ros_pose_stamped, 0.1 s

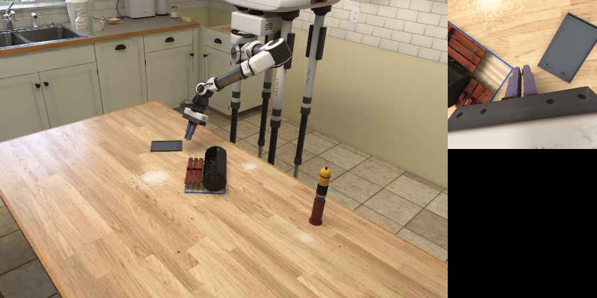R 662 96 88, 46 4 -89, 7 -100 -1, 6. Base. Camera 1571 1298 891, -60 -63 -50, -74 67 4
pose: {position: {x: 0.6623, y: 0.0962, z: 0.0875}, orientation: {x: -0.971, y: -0.035, z: -0.237, w: 0.011}}
gripper: {position: 0.0062}
base: {forward: 0.0000, left: 0.0000, turn_left: 0.000}

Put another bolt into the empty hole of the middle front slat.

pose: {position: {x: 0.6594, y: 0.1109, z: 0.0879}, orientation: {x: -0.978, y: 0.041, z: -0.204, w: -0.006}}
gripper: {position: 0.0039}
